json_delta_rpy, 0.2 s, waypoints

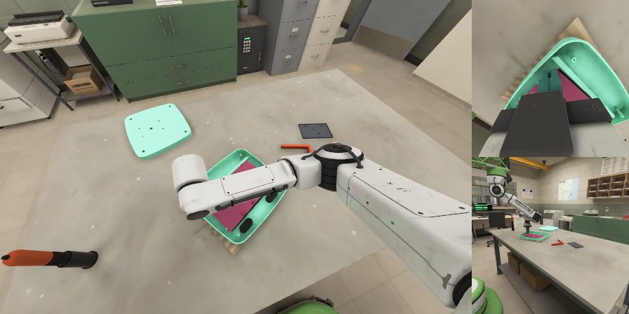R 710 214 803, 0 1 -100, 99 -13 0, 5. Base. Head -20 56. Camera 509 171 1360, 52 -19 -83, -34 -94 0

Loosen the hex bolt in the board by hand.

{"arm": {"position": {"x": -0.5, "y": -0.4, "z": -0.7}, "rotation": {"roll": -0.3, "pitch": -0.4, "yaw": 29.5}}, "base": {"forward": -0.1, "left": 0.3, "turn_left": 0.0}}
